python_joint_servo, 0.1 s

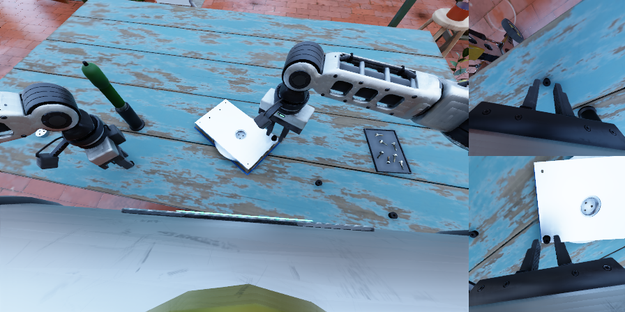R joints 64 33 -81 111 68 -92 106, 377 -93 817, 0 1 -100, 51 86 1, 27. L joints 41 84 -69 132 67 -73 0, 278 318 795, 0 0 -100, 77 64 0, 27. Torso joints 375. Base. Head 4 64. Camera 102 4 1226, 44 3 -90, 7 -100 0
right.servo_j([1.123, 0.578, -1.408, 1.933, 1.195, -1.611, 1.846])
right.gripper.move(0.027)
left.servo_j([0.714, 1.464, -1.198, 2.295, 1.178, -1.272, 0.001])
left.gripper.move(0.027)
torso.move(0.375)
base.move(0.000, 0.000, 0.000)
head.move(0.070, 1.118)

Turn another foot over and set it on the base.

right.servo_j([1.127, 0.649, -1.302, 1.995, 1.287, -1.581, 1.892])
left.servo_j([0.693, 1.443, -1.214, 2.274, 1.143, -1.253, 0.008])
